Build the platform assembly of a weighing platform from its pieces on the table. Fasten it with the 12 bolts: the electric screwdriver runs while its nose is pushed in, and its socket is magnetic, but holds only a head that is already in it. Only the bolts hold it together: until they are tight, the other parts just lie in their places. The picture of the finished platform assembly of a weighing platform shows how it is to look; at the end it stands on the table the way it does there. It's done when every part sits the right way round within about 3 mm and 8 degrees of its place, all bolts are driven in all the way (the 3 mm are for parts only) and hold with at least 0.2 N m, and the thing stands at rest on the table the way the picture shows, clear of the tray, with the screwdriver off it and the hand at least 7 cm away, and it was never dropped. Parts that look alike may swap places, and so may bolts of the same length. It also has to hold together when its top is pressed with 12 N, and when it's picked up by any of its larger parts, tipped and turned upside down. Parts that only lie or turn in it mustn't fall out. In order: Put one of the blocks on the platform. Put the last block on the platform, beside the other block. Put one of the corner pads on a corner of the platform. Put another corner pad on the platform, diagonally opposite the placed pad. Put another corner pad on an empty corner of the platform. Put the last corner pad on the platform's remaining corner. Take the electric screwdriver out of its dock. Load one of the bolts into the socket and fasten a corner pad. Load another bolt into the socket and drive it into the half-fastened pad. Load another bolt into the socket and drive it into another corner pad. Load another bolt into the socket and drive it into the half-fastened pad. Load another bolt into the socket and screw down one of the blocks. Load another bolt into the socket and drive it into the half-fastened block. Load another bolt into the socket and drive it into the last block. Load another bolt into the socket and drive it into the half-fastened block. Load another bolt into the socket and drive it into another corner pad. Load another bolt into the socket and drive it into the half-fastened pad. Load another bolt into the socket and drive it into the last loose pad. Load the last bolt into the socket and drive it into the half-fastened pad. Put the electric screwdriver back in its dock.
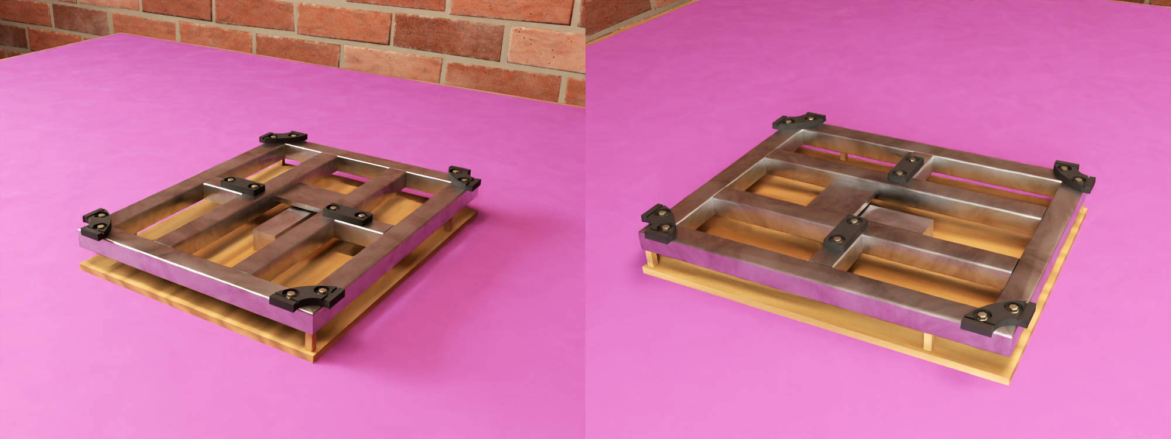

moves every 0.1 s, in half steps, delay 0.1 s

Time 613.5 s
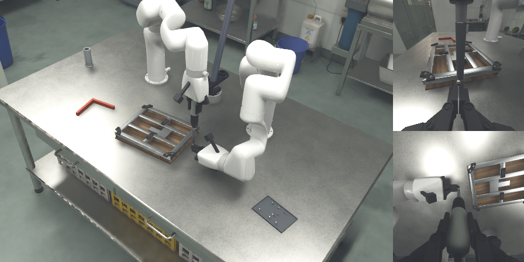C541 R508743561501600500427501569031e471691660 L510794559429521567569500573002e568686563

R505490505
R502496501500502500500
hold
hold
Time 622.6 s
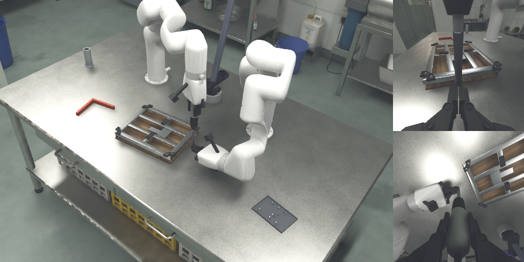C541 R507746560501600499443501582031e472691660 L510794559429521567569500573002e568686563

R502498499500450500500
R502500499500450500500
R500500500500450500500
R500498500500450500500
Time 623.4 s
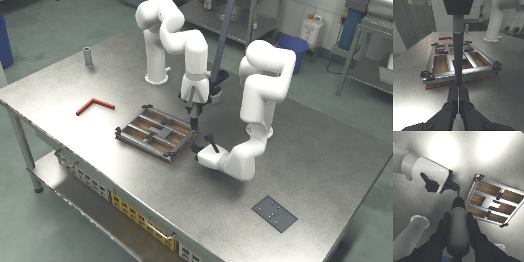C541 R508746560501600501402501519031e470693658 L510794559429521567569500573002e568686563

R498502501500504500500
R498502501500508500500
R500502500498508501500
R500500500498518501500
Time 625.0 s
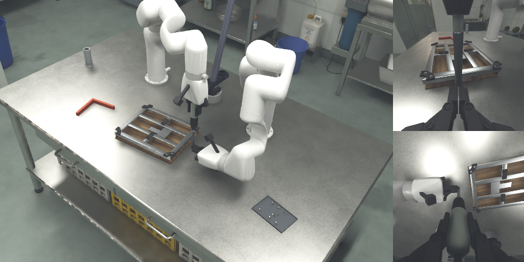C541 R508746560501600500426501567031e471692660 L510794559429521567569500573001e568686563

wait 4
R500500500
R500496500
R501490502
R503482503498502501500
R506474507
R510468508500504500500
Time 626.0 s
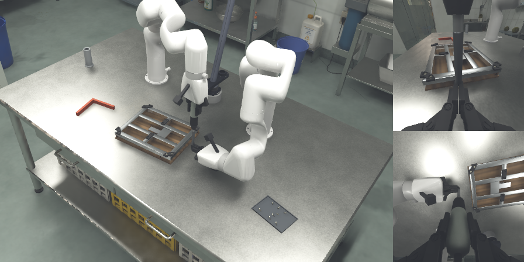C541 R508745560501600499427501568031e471691660 L510794559429520567569500572001e568686563

R508478508
R504492507502502499500 L500502500
R501494504500502500500
hold
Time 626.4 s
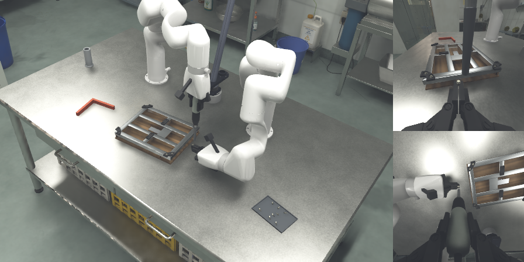C541 R509741562501600500428501569031e472691661 L510794559429521567569500573001e568686563

hold
hold
hold
hold
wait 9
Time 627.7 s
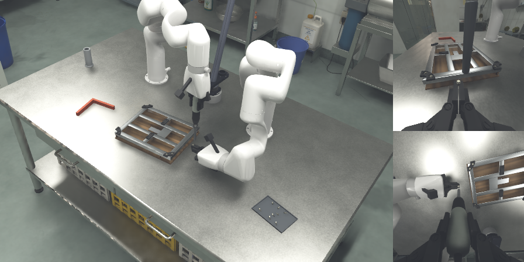C541 R509740562501600499428501570031e472691661 L510794559429521567569500573001e568686563

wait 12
R499498498500498500500
R499500496500490500500
R497504497500478500500
R494512493500456500500
R494516491500438500500
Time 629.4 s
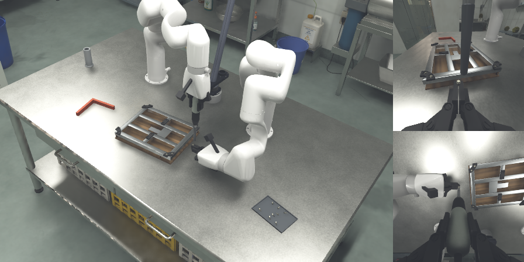C541 R509741561501600499420501560031e472691660 L510794559429521567569500573001e568686563

R494516493500432500500
R497510497500436500500
R497504497500456500500
R499502498500474500500
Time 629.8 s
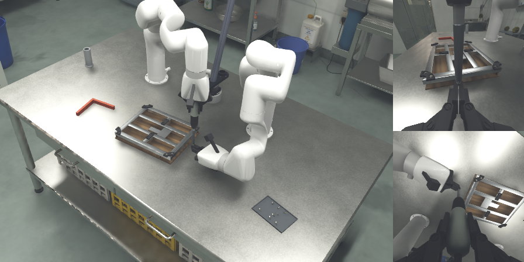C541 R508744560501600500401501517031e470692659 L510794559429521567569500573001e568686563

hold
hold
hold
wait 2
R500500500500498500500
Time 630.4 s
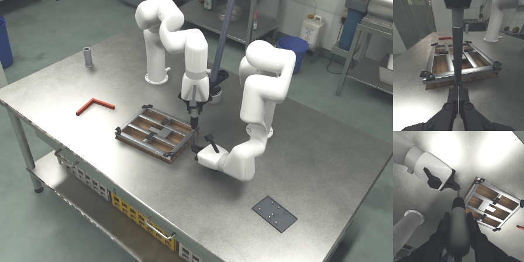C541 R508745560501600500400501510031e470692659 L510794559429521567569500573001e568686563

R498502501500492500500
R498504501500496500500
R500502500500520500500
R502502499500546500500
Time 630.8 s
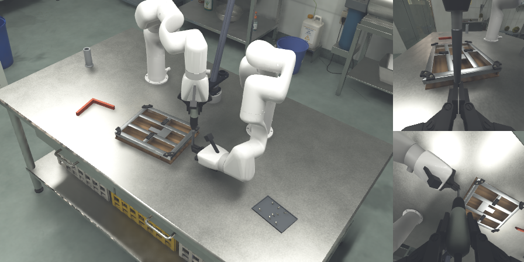C541 R508745560501600500400501509031e469692659 L510794559429521567569500573001e568686563

R502502501500558500500
R501502502500560500500 L500498500
R499500502500558500500
R498500501500558500500
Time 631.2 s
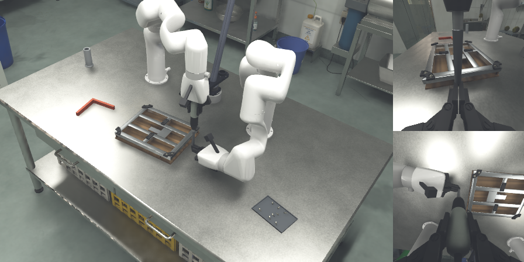C541 R508745560501600499413501550031e470692660 L511794559429521567569500573001e568686563

R497500497500560500500
R499500496500558500500
R502498499500558500500
R502498499498560501500
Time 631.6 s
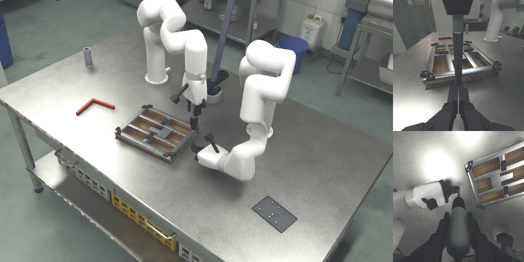C541 R507746560501600499444501583031e472692660 L510794559429521567569500573001e568686563

R501498502498560501500
R500498500500560500500
R499500498500558500500
R500500500500560500500
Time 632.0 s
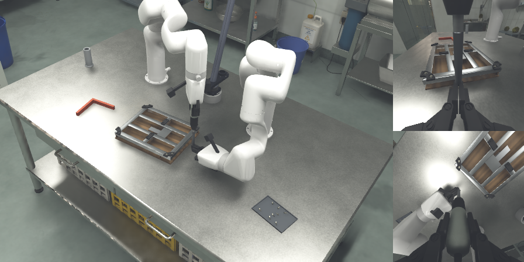C541 R507746560501600499486501599031e473691661 L510794559429521567569500573002e568686563

R502498501498558501500
R500500500500558500500
R500500500500558500500
R500500500500552500500
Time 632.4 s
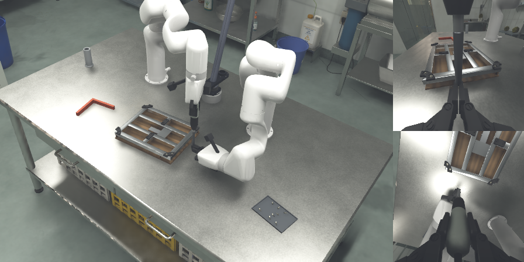C541 R508746560500600498531501595031e474691661 L511794559429521567569500573001e568686563

R500500500500524500500
R500502500500498500500
hold
R500502500500494500500
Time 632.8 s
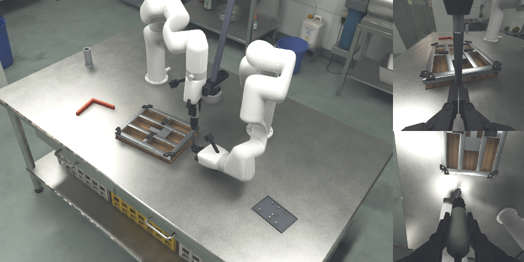C541 R508746560500600498544502590031e475691661 L510794559429521567569500573001e568686563

R500502500500482500500
R500502500500466500500
R500502500500460500500
R500500500500460500500
